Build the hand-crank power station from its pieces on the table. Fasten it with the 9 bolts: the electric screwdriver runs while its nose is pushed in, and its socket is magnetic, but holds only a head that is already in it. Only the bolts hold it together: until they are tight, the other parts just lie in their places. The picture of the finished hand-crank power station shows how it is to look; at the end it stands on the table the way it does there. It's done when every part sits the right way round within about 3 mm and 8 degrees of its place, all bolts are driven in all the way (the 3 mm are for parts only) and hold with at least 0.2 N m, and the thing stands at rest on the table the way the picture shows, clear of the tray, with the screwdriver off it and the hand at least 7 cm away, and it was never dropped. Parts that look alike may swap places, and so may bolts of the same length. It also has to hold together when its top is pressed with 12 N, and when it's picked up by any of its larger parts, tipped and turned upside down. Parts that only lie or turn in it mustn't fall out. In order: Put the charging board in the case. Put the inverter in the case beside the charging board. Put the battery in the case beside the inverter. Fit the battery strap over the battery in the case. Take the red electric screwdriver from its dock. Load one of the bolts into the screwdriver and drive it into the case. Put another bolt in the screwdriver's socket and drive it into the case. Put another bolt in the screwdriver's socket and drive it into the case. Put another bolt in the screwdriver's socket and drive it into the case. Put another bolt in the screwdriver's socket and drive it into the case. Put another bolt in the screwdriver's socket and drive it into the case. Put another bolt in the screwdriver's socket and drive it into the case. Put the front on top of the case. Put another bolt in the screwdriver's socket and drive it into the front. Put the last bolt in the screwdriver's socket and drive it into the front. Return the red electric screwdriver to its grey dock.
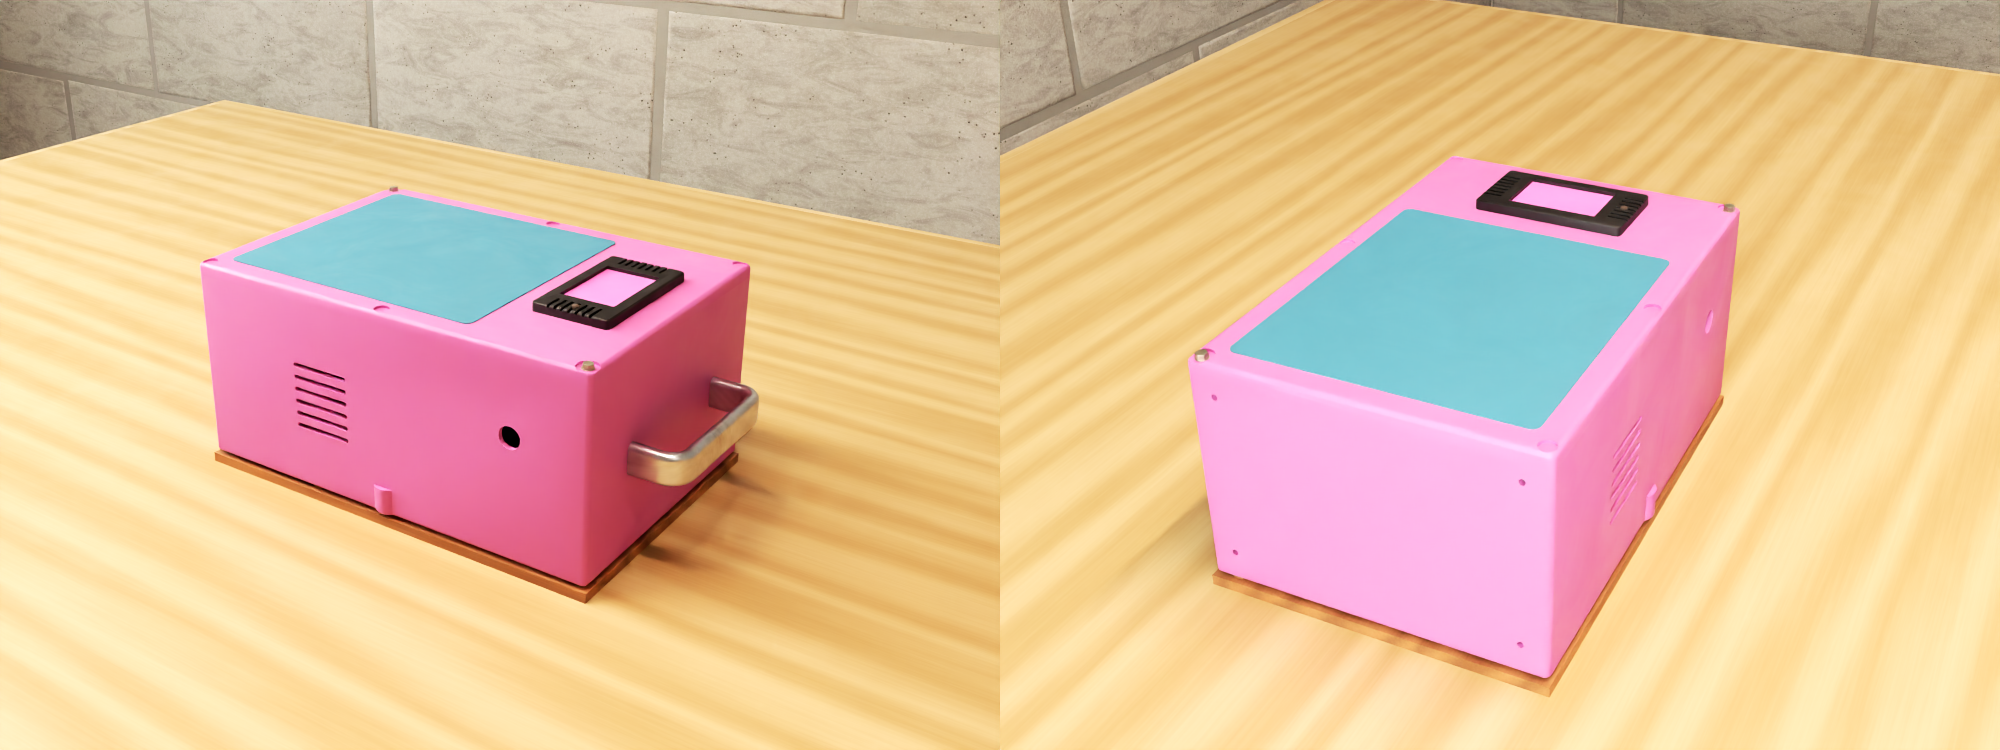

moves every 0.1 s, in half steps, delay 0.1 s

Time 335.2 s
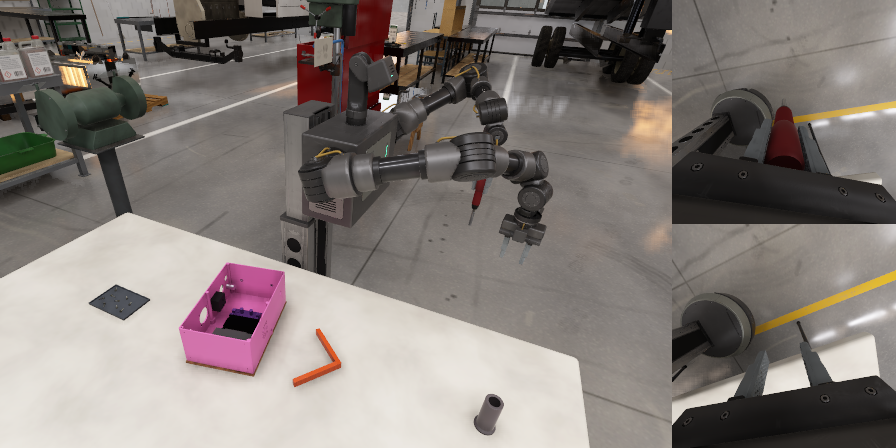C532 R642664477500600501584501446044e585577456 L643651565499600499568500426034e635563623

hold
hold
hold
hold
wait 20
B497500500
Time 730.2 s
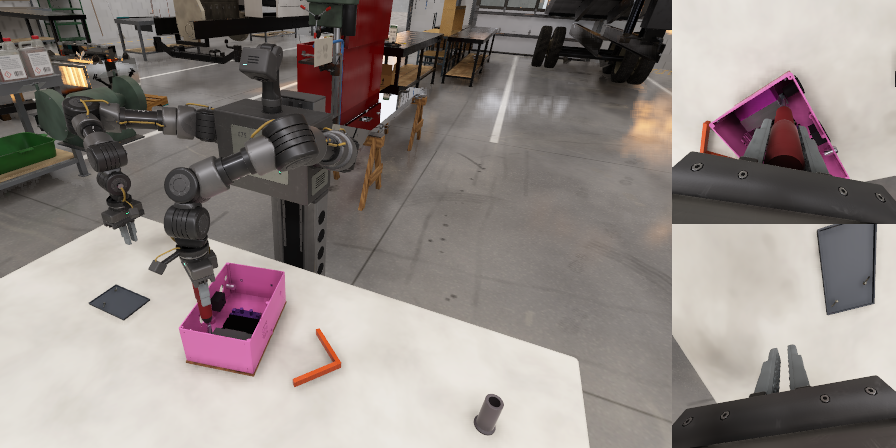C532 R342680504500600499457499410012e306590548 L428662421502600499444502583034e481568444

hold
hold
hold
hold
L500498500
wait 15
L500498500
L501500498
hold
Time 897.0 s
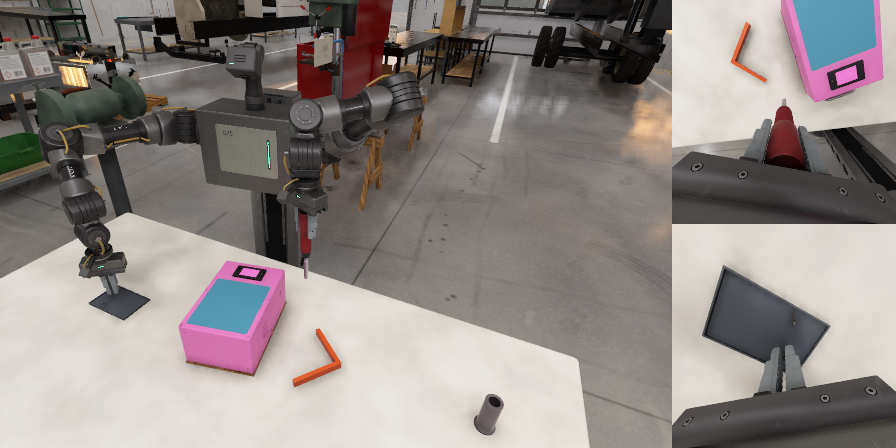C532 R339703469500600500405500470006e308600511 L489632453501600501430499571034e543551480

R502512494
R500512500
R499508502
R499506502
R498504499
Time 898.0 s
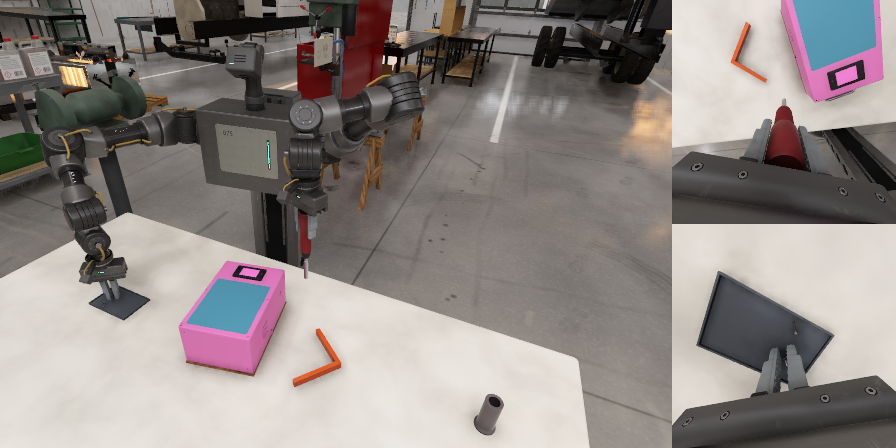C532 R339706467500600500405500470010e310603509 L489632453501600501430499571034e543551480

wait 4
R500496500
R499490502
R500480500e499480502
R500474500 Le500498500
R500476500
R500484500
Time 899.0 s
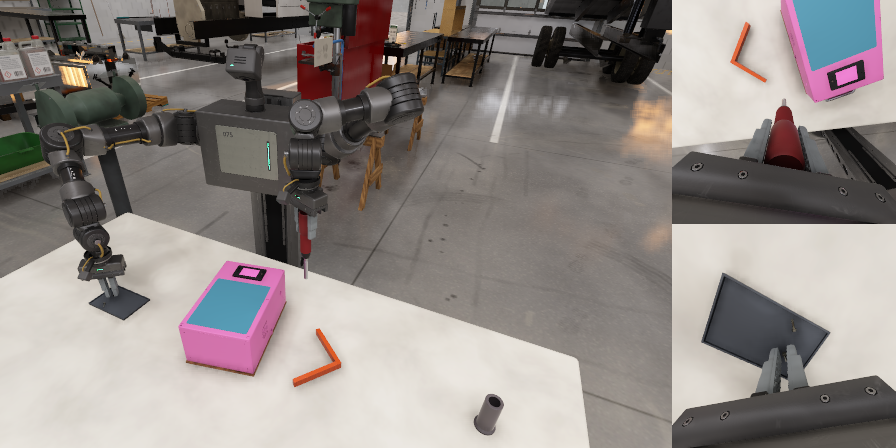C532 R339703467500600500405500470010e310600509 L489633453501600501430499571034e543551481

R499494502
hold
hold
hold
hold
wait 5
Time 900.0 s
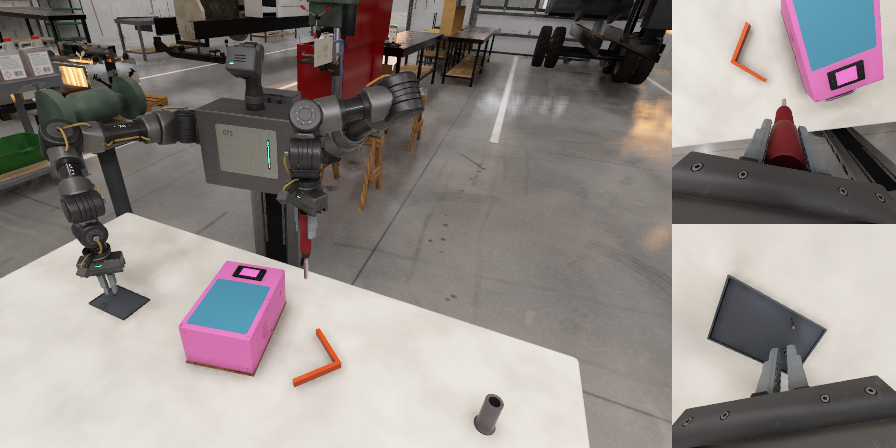C532 R339701467500600500405500470010e310598510 L489632453501600501430499571034e543551480

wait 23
R499500502
R497496510
R495492517
R494490521
R494494521
R496502515
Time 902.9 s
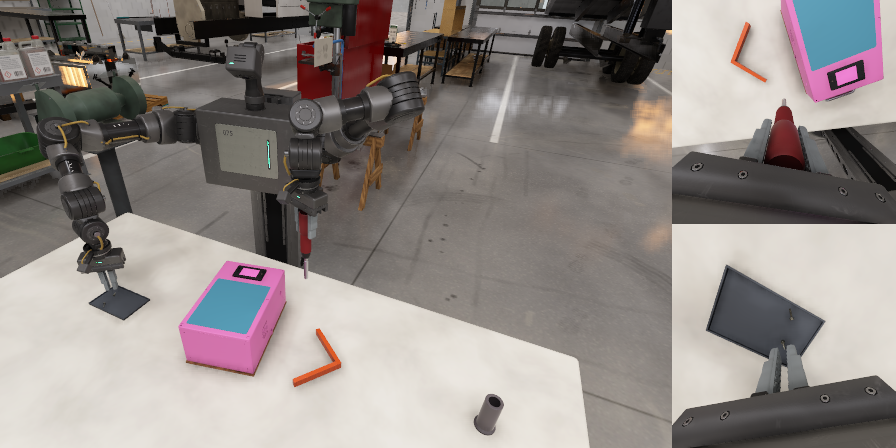C532 R338699471500600500405500470010e307597512 L489632453501600501430499571034e543551480

R497508510
R498510506
R499506502
hold
hold
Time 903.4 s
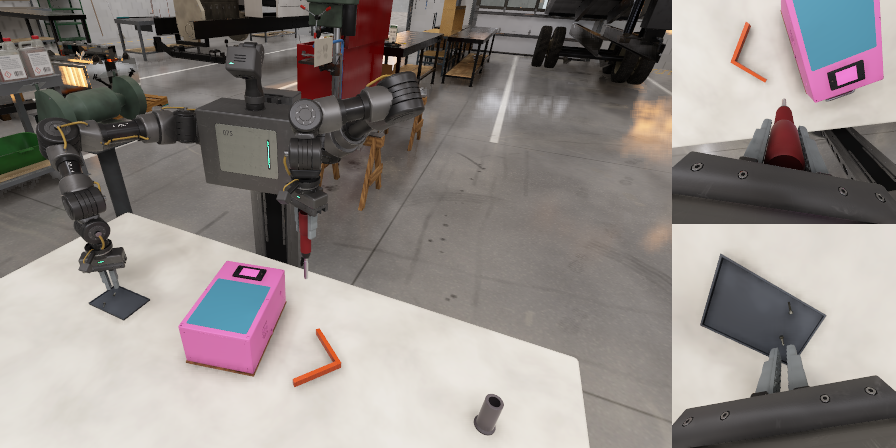C532 R337701472500600500405500470010e306598513 L489632453501600501430499571034e543551480

hold
hold
hold
R499500502
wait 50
R500502500
R501506498
R502512499500502500500
R502516499500504500500
R502518499500504500500
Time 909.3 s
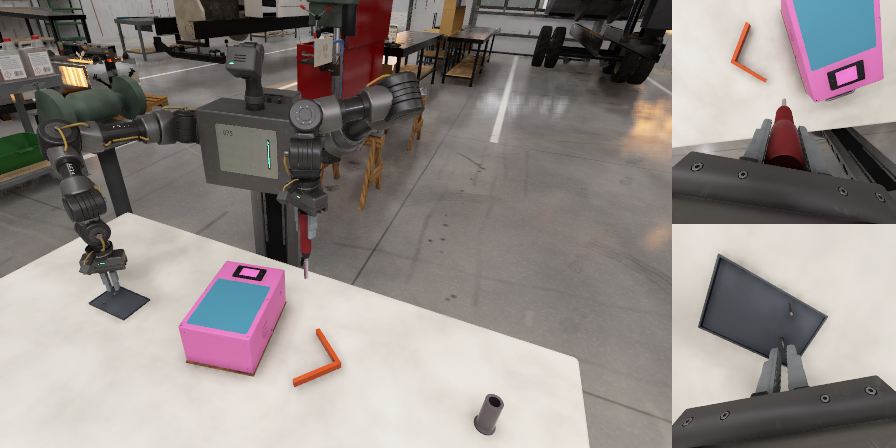C532 R337703472500600500404500471010e307599512 L489632453501600501430499571034e543551480

R500516500
R498512499498502499500
R498508501
R500506500
hold
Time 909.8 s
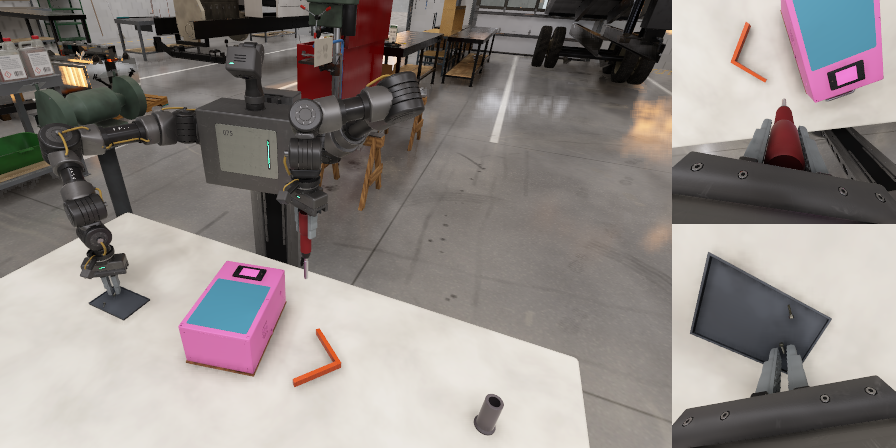C532 R337706472500600499404500473010e307602512 L489632453501600501430499571034e543551480

hold
hold
R500500500500500500490
hold
hold
hold
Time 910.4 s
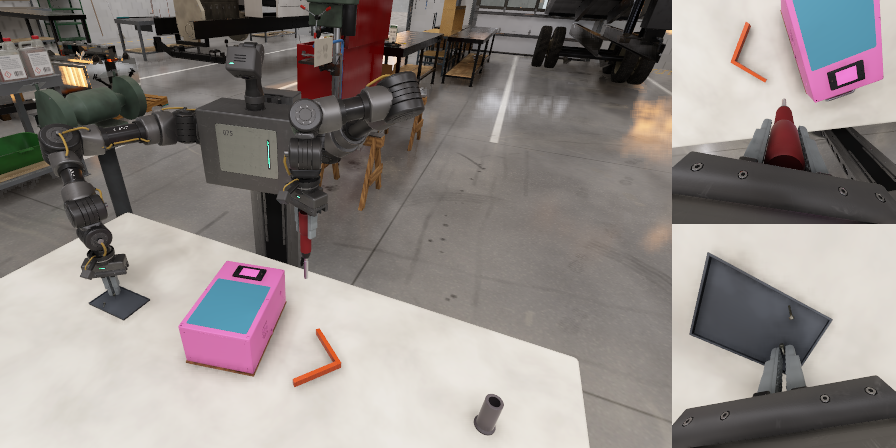C532 R338706472500600499404500473003e307602512 L489632453501600501430499571034e543551480

hold
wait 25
R499496502 L500494500
R499490502 L494488498500496500500
R498478499 L481482495500486500500
R501466498 L461480489500474500500
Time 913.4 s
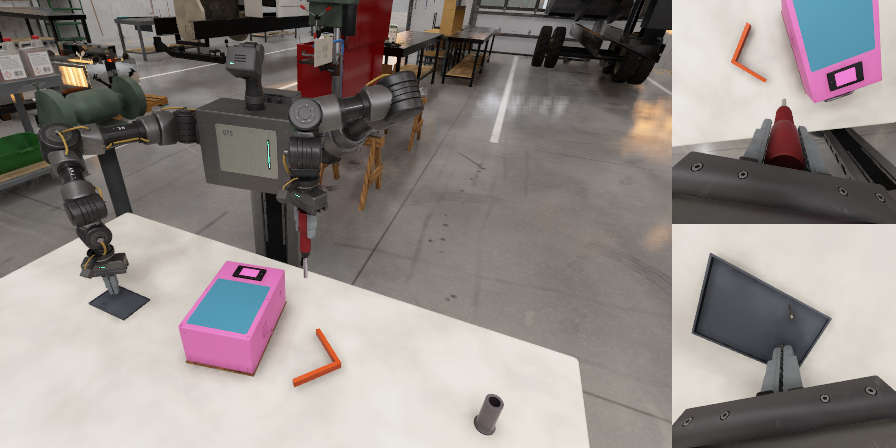C532 R338705472500600499404500473002e307601512 L488631453501600501428499569034e543550480

R507462498499496496500 L438484483500456500500
R520464495497492489500 L419488479498444499500e424484475
R541468495492482477500 L404490479498436499500e407474482
R560468492487472465500 L399490484500432500500
R575472490481466457500 L396492492500432500500e405490482
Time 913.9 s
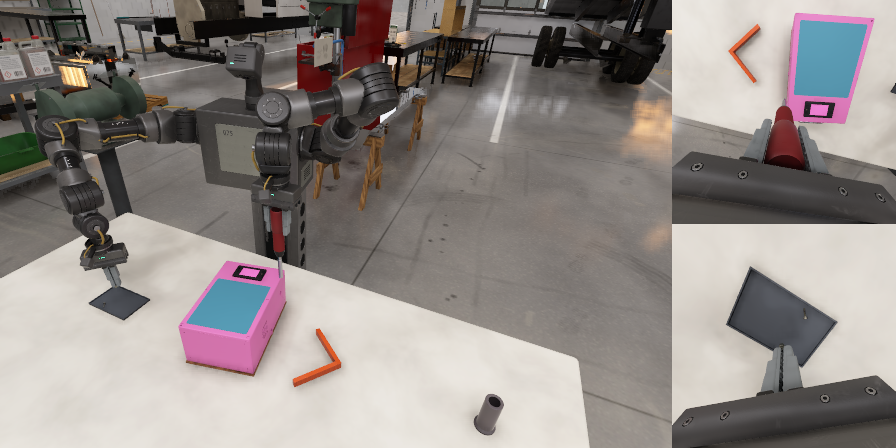C532 R344696471511599496407509464002e304597515 L469628448501600502405500531034e526546476

R583476486476464452500 L395494498498432499500
R585476484472464451500 L394496501498434499500
R585476484470464452500 L395496504499436502500e407506491
R590474484464466450500 L398494509499438502500e407494505
R592472484460466449500 L402494516498440499500
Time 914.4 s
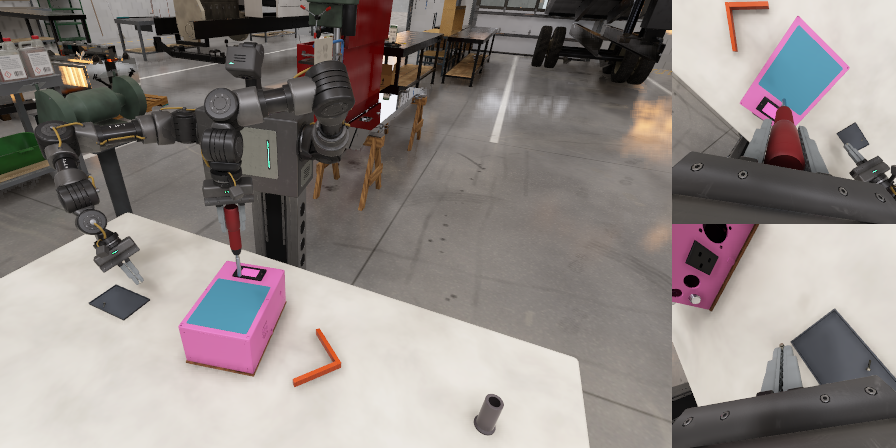C532 R365690467553584485433530432002e297603524 L442627448500600501404501471034e501546471

R590470484456470450500 L402494525498440499500
R584470482455474454500 L402496531500440500500e414508511
R583470479453478454500 L403494535499438502500e414498526
R580470481452480456500 L407494536499440502500
R577470486454484458500 L413496536499444502500e420506527
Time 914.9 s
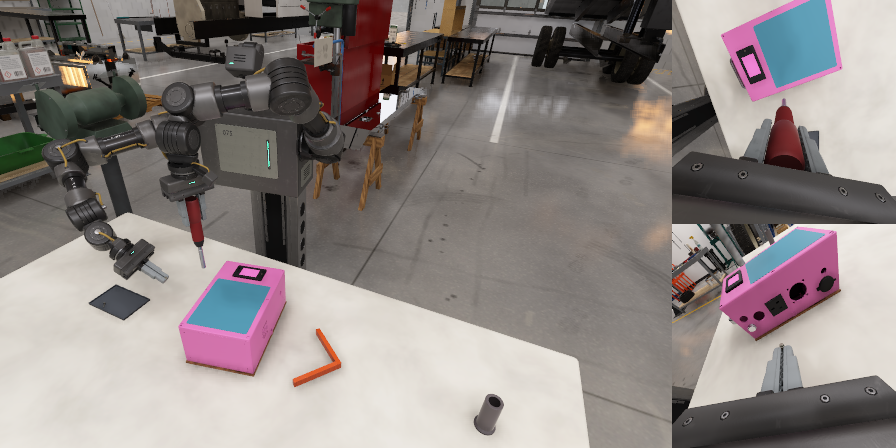C532 R388682462585546477464520409002e296619527 L416626455500600501434501425034e477546475

R570472488458490463500 L422500532500452500500e427504531
R552480494468494472500 L444504524498466499500
R532484497478496481500 L464508517500478500500
R517488499 L485512508499488502500
R508494500497500497500 L498512501
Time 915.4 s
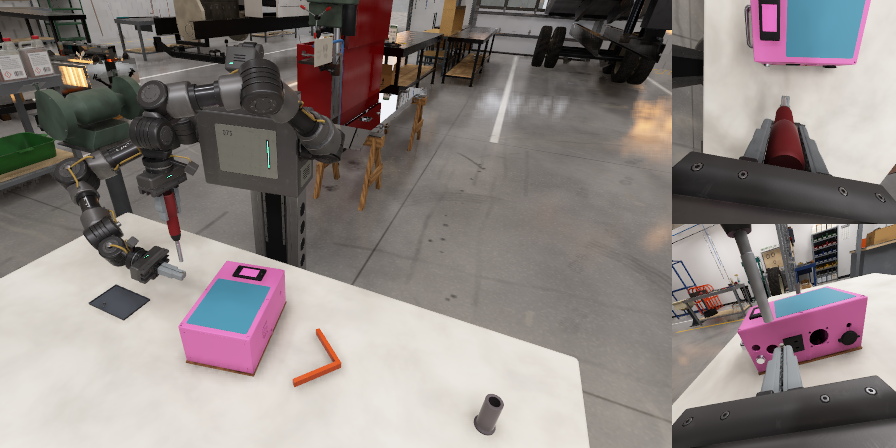C532 R401676460595517475474500403002e301633525 L400628462500600500462501408034e461548481

R502498501 L502508499
R499498502 L500506500
R499498502
L499500502
hold
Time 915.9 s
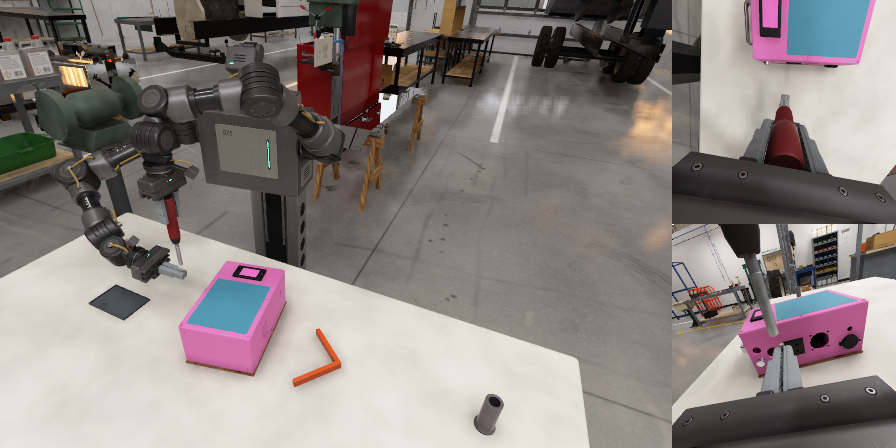C532 R401676460595516474474499403002e301634526 L400630462500600500462500407034e460550479

hold
hold
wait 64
R499496502
R497490503
R495484503
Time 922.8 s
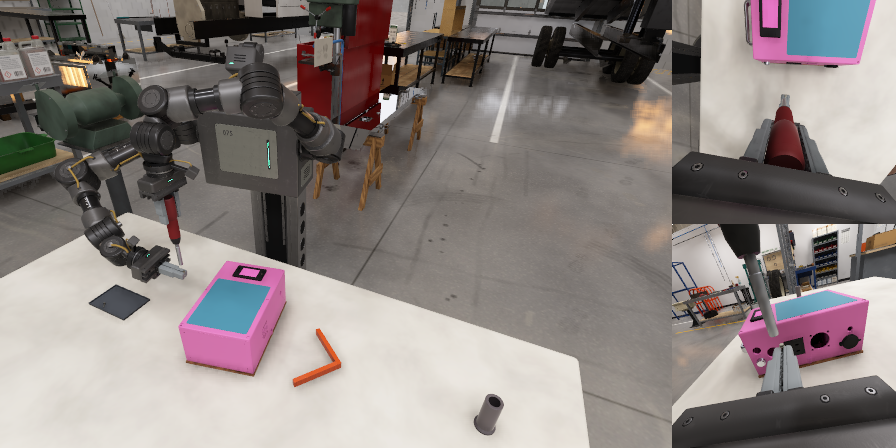C532 R401676460595516474474500403002e301634526 L400630462500600500462500407034e460550479

R495482505
R495484505
R497486503e496486501
R499490502
R499494502
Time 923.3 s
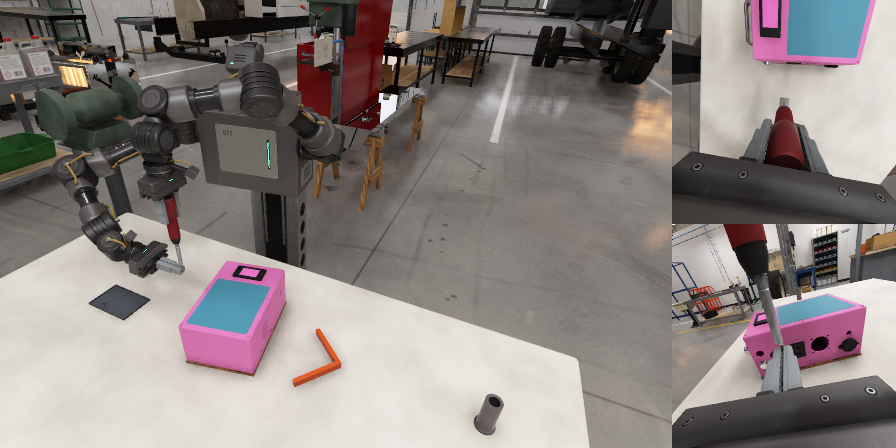C532 R400672461595516474474499403002e299631527 L400630462500600500462500407034e460550479

hold
R500496500
hold
R502498501
R503498503
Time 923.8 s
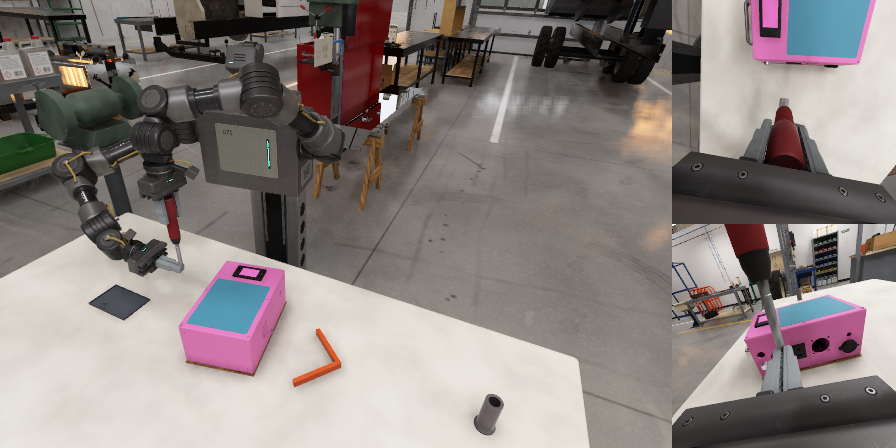C532 R400671461595516474474500403002e299630527 L400630462500600500462500407034e460550479

hold
R498496501
hold
R497496497
R501498496
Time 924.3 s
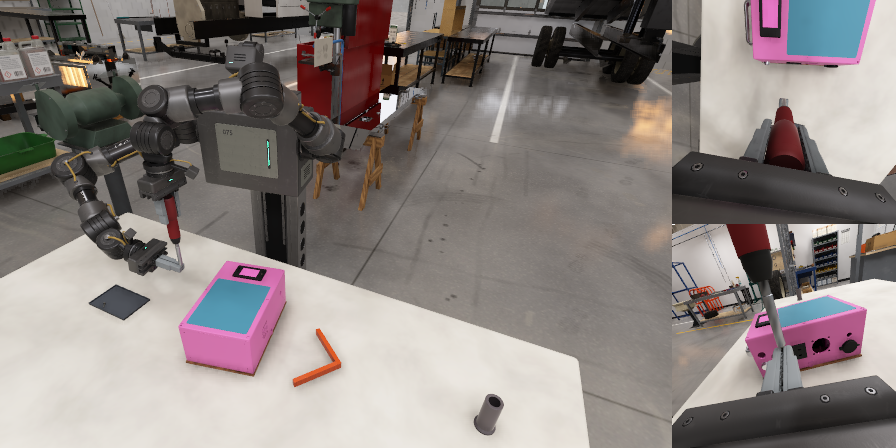C532 R400670461595516474474500403002e299630527 L400630462500600500462500407034e460550479

R502498499
R503498503
R503498505
R498498506
R497498503 L500500500499506502500
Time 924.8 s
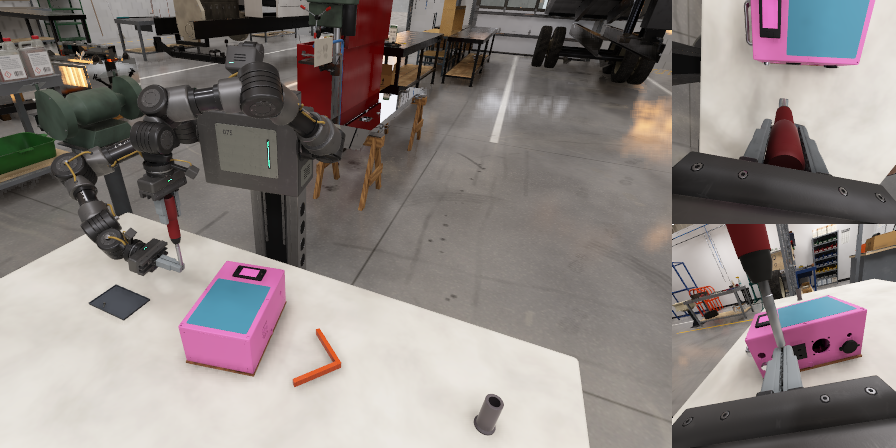C532 R400670461595516474474500403002e299630527 L400630462500600500462500407034e460550479

R496498499 L500500500499514502500
R501498498 L502500501498526499500
R502496499 L501500502498536499500e496490513
R504496501 L501500502501546498500
L501498502500554500500
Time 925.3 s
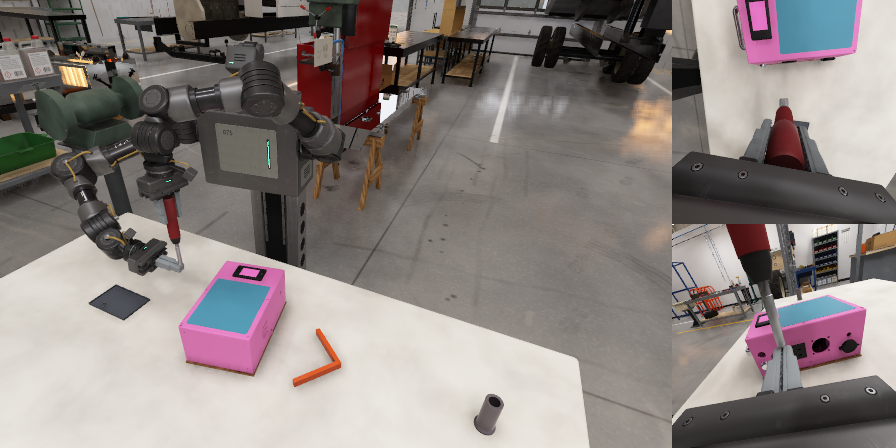C532 R400671461595516475474500403001e299630527 L400630462499600500447499415034e461549480

L502498501500558500500
L502500499500558500500
L502500499500556500500
L500500500500556500500
L499500502498558499500
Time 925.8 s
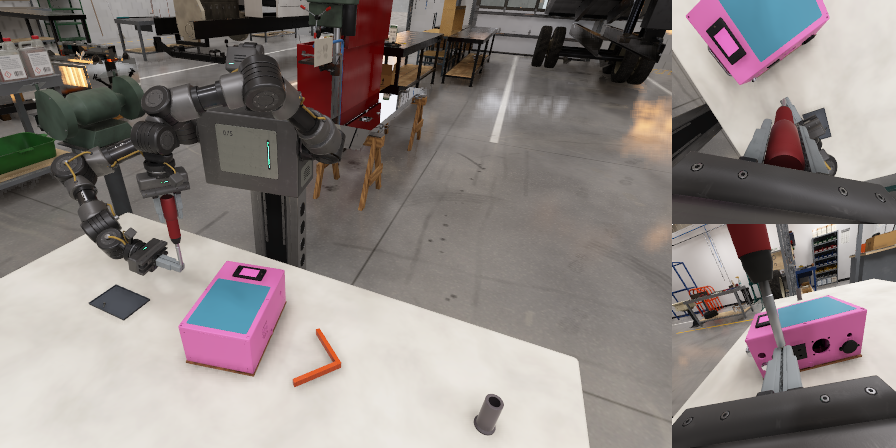C532 R400670461595516474474500403001e299630527 L401630461499600500412500452034e461546483

R501498502 L499500502498556499500e496484515
L502500501500558500500
L502500501500558500500
L502500501498558501500
R500496500 L502498501498556499500
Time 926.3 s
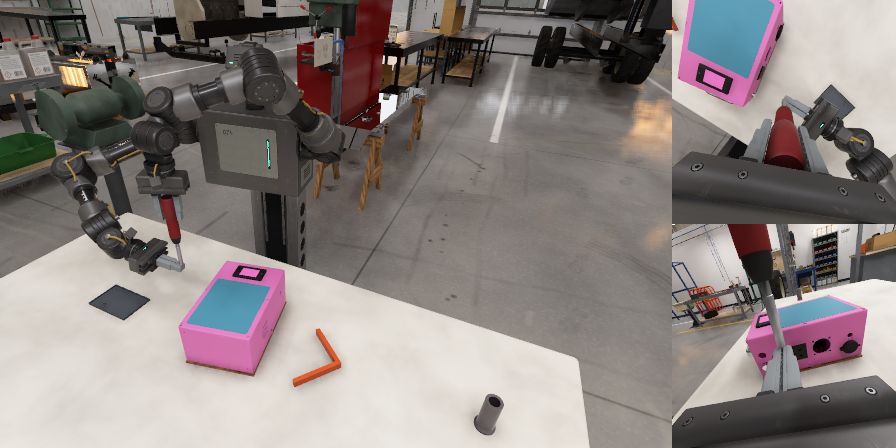C532 R400670461595516474474499403001e299630527 L401630461500600501400500502034e460543486

L500498500498556499500
R500498500 L500500500498558499500
L502500499498556499500
L502500499500556500500
L502498499500556500500e502500501
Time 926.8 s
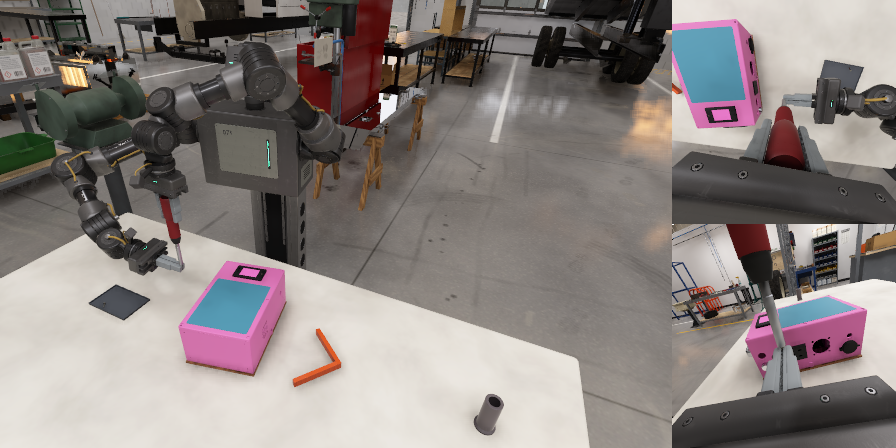C532 R400670461595516474474500403001e299630527 L400630461500600500414500552034e460540489

L502498501498556499500
L501498498498554499500e502502499
L501498498498550499500
R500498500 Le502504492
L500500500498504499500
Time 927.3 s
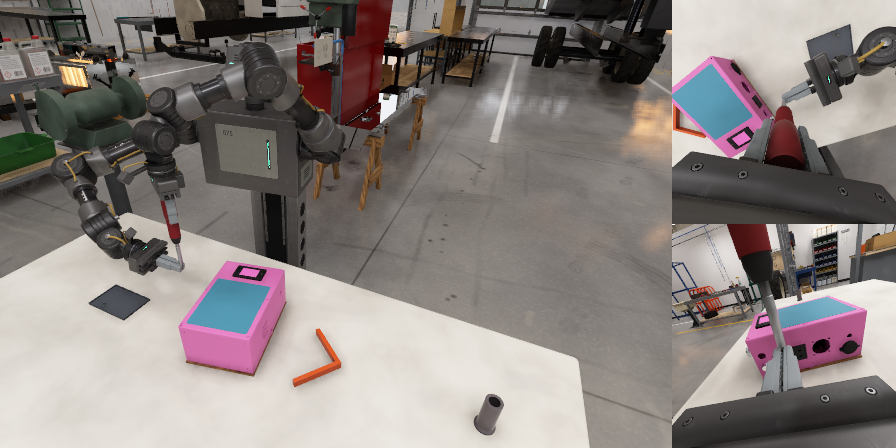C532 R400670461595516474474499403002e299630527 L400630461500600501450499586034e460540489

L500500500498494499500
hold
hold
hold
hold
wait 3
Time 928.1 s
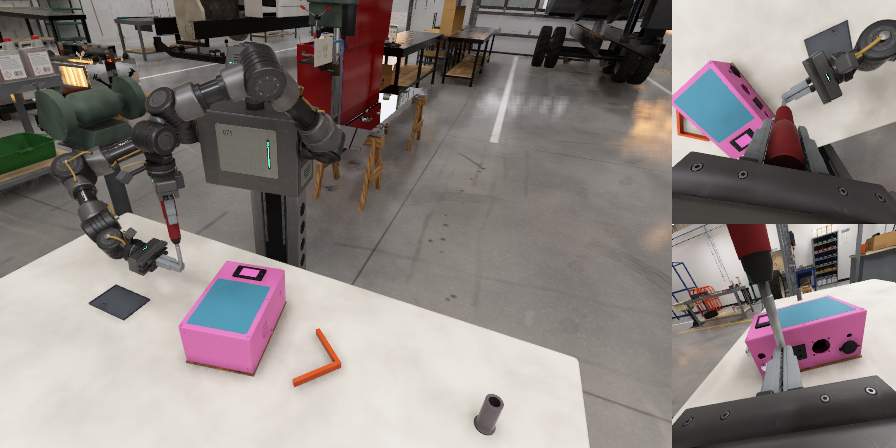C532 R400670461595516474474500403002e299630527 L400630461500600500450500587034e460541488

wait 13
L502500501500496500500
R499498502 L500500500500490500500
R498500501 L500500500498480499500
R499500502 L500500500498468499500
L500498500498458499500
L500498500500450500500
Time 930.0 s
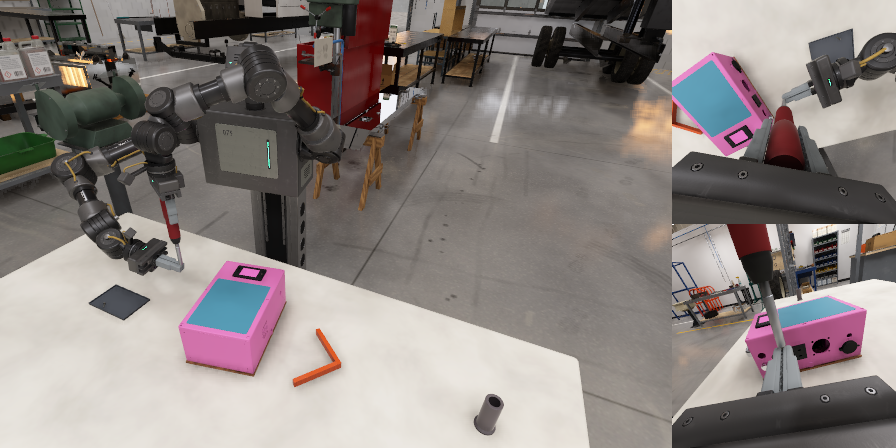C532 R400670461595516474474499403001e299630527 L400630461500600501439499579034e460542487

L500500500498446499500
L500500500498442499500
L500498500498442499500
L500498500499442502500
L500500500499444502500
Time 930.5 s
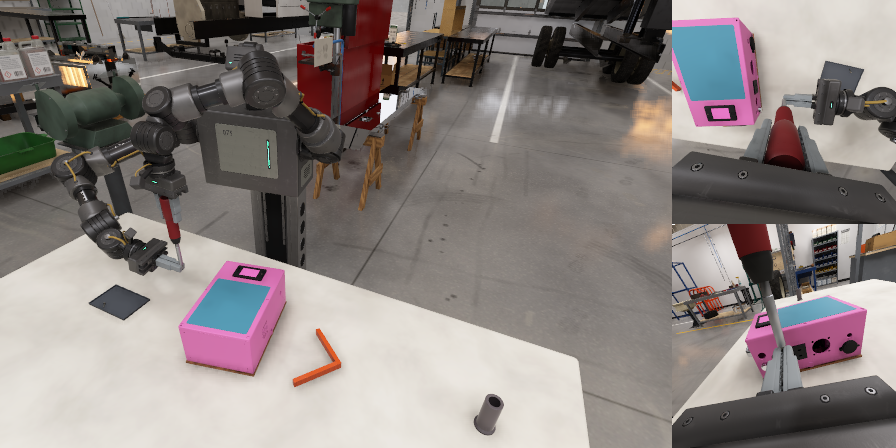C532 R400670461595516474474500403002e299630527 L400630461500600501409500540034e461545484

R502498501 L500500500498444499500
L498500501498444499500
L498496501500442500500
L498496501499442502500
L500498500499442502500
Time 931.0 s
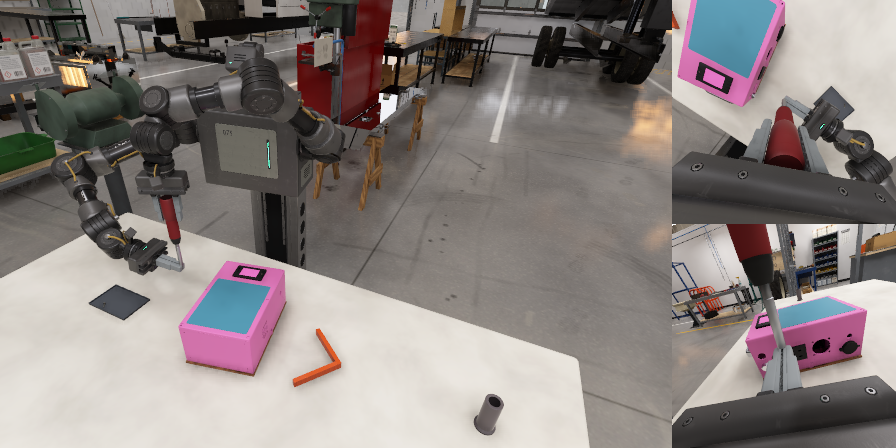C532 R400670461595516474474499403001e299630527 L400630461500600500401500490034e460548481

L501498498499444502500
L500498500499444502500
L498498499499442502500e501504496
R500498500 L498498501499442502500e501496504
L498498499499442502500
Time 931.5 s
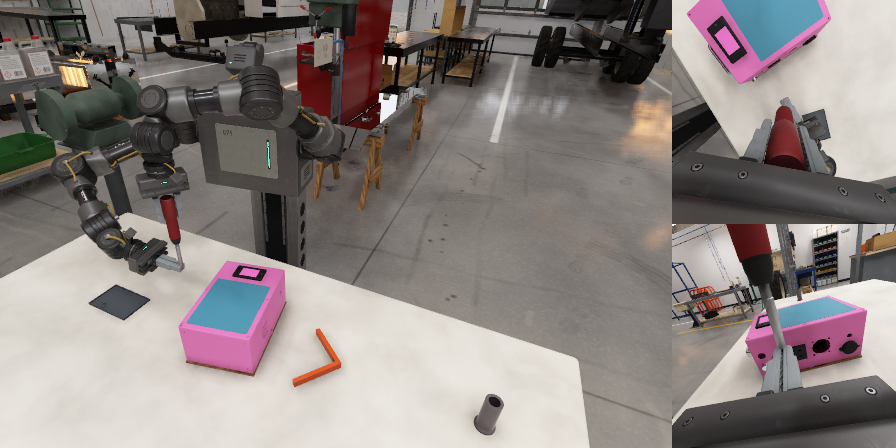C532 R400670461595516474474500403002e299630527 L400630461500600500419500441034e460551479

R502496501 L500498500499444502500e501498502
R501496502 L500498500499446502500e501494502
L500498500499448502500
L500498500499460502500
R502498501 L500500500500484500500
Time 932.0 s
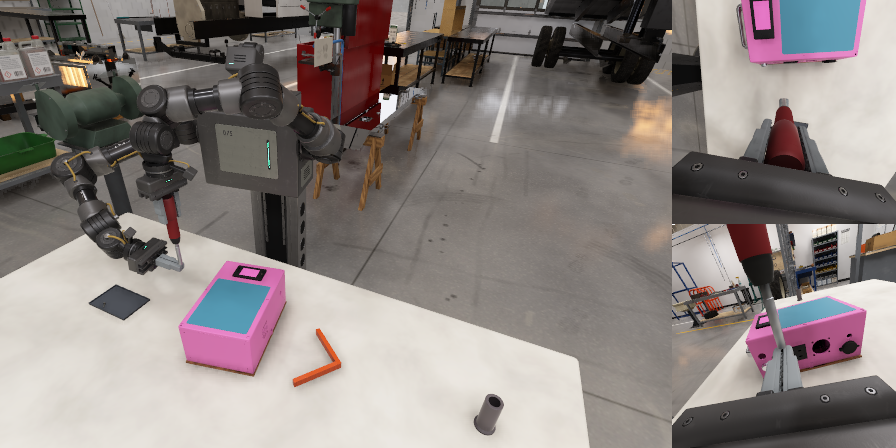C532 R400670461595516474474500403002e299630527 L400630462500600500458500409034e460550479

L500500500498502499500
hold
hold
L500498500499502502500
L501500498
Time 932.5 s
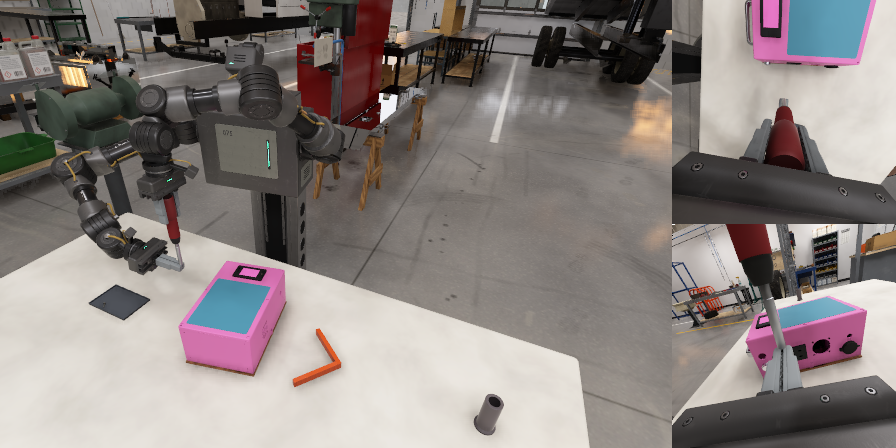C532 R400670461595516474474500403002e299630527 L400630462500600500463500407034e460551479

hold
L500500500
hold
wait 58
R500500500498500499514
R500500500498500499510
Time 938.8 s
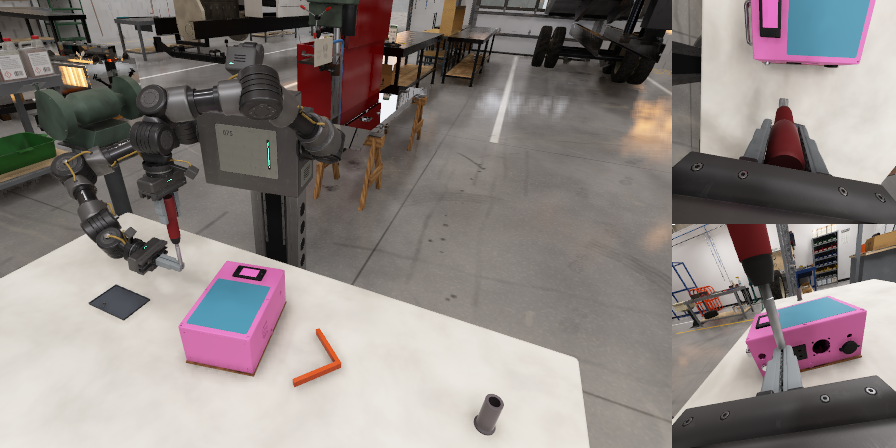C532 R400670461595516474474500403002e299630527 L400630462500600500462500407034e460551479

hold
hold
R499500502
R495498503
R491498504 L500496500
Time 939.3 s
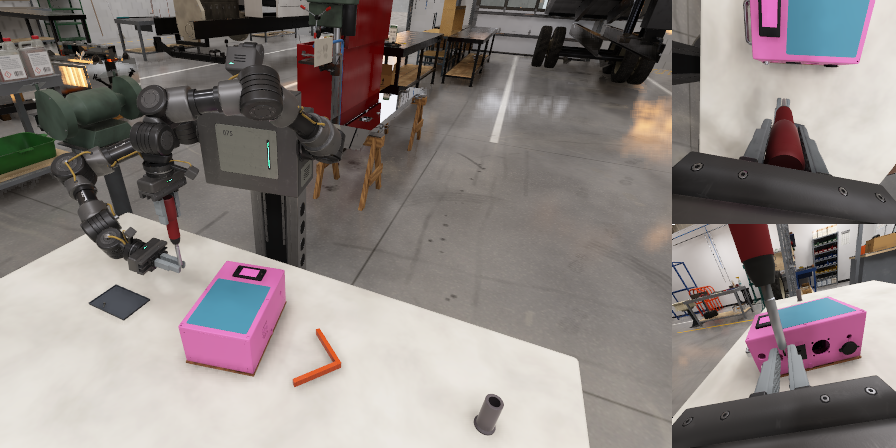C532 R400670461595516474474499403012e299630527 L400630462499600500462500407034e460551479

R486500506 L502490501
R478504506503500503503 L510486503500506500500
R465512507512502510503 L522484504500520500500
R451520503524504519503 L545486504500538500500
R435532501537510531496 L573488506500560500500e572466493
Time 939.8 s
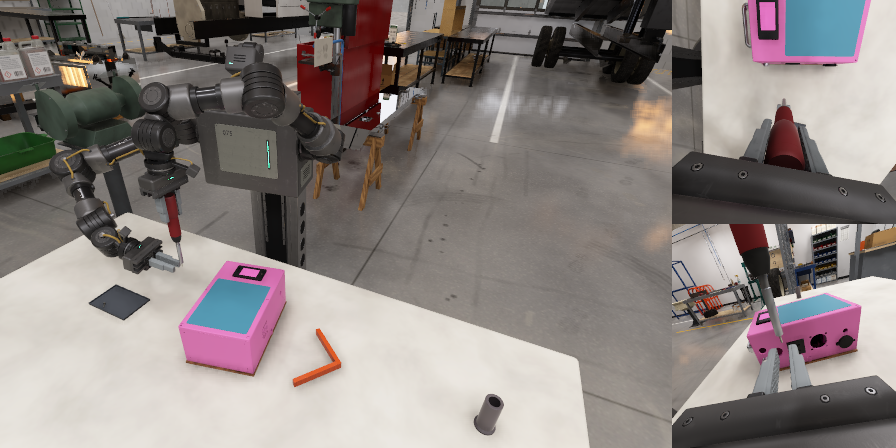C532 R394671462595519474474501404015e296628530 L402628462499600500457500410034e463549479

R424540497546514542500 L593490509500578500500
R418546498553520548500e496422484 L608492514500590500500
R414548497554524552500 L612496515500596500500
R406550495553530556500 L611500510499598498500
R400548493550536558500 L606502507499596498500e597478510
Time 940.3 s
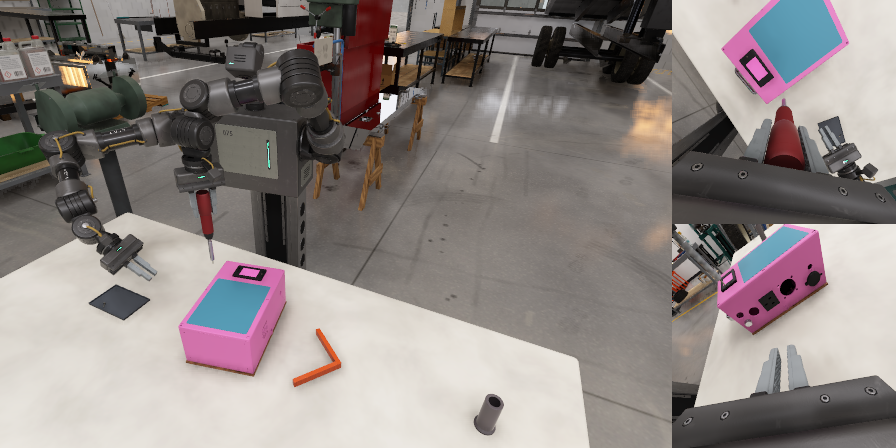C532 R372683462573565479451528417011e295608527 L429627464499600500405499468034e492540477

R395546496547540561500 L602500508501592498500
R395542498543544562500 L600498507500590500500
R397538498537546562500 L603496504500592500500e596488521
R407536499529542560500 L603494504498594499500
R426534498521534550500 L595496508498588499500
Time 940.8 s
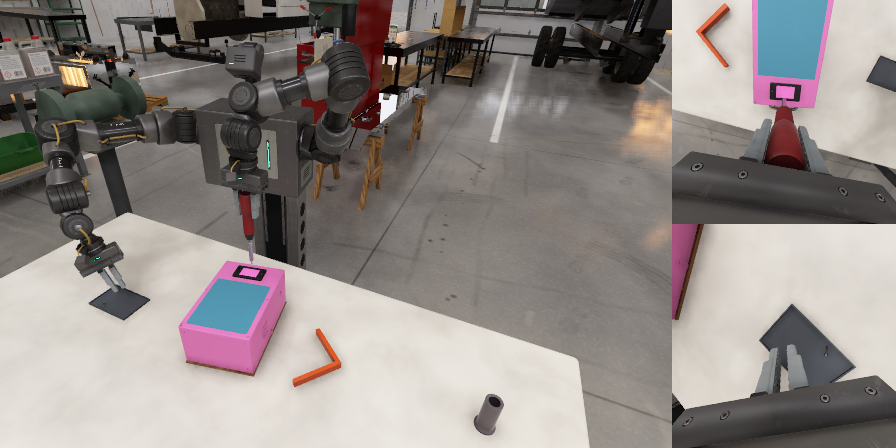C532 R348693461529595491415521451011e303599517 L453627465499600500409499542034e512537480

R446530500515526537500 L580500512499574498500
R468526502508516523500 L559502510501556498500
R487520501 L536502506501534498500e532502513
R496516501 L514502502500516500500
R498508501499500502500 L502500501
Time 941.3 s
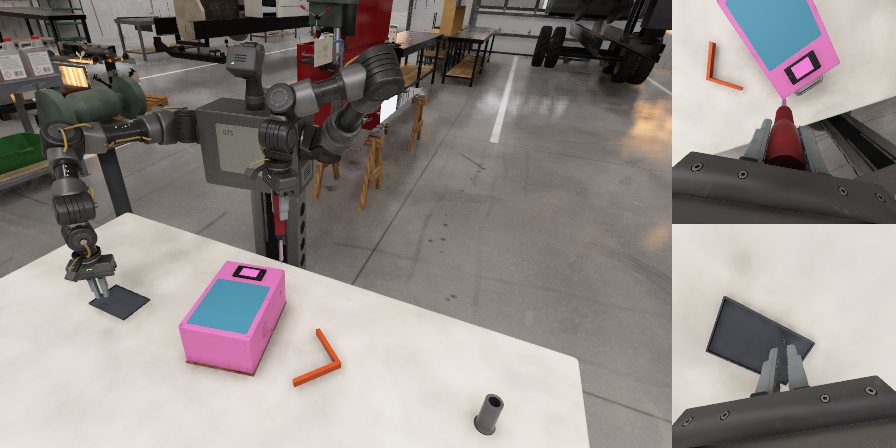C532 R336700461500600500404500470011e311599508 L471628467499600500448500586034e530538485

R500504500 L498500499
L500502500
hold
hold
hold
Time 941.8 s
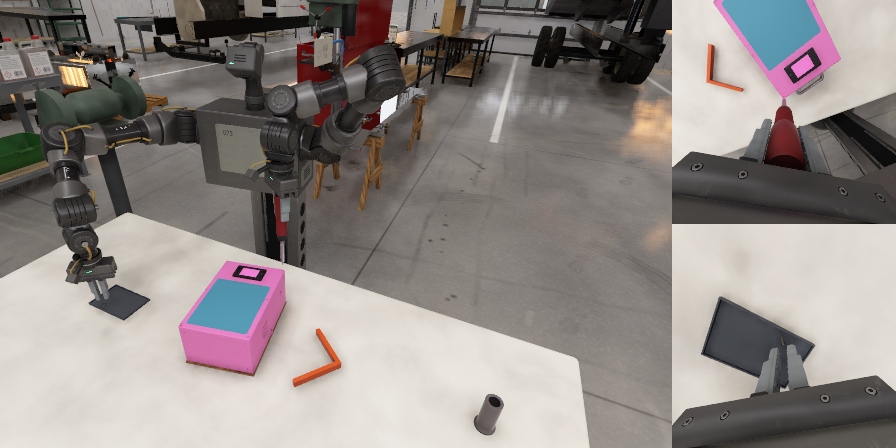C532 R335701461499600499404499470011e312599508 L471629467499600500450500587034e530538485

hold
hold
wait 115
R499504502 L500500500
R499508502 L498504499
R499516502500502500500 L499510498
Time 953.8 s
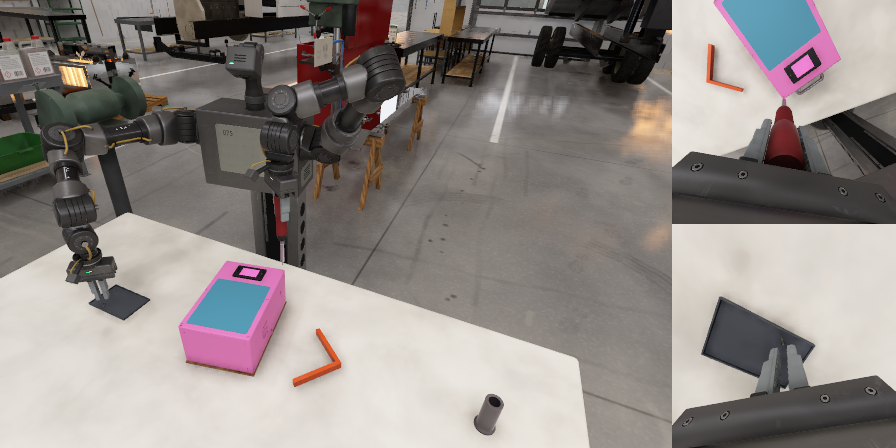C532 R335701461499600499405499470011e312600508 L471629467499600500450500587034e530539485

R499522502 L497514497
R499520502 L499514498
R500514500 L498510499
R500508500 L499506502
R502508501 L501504502
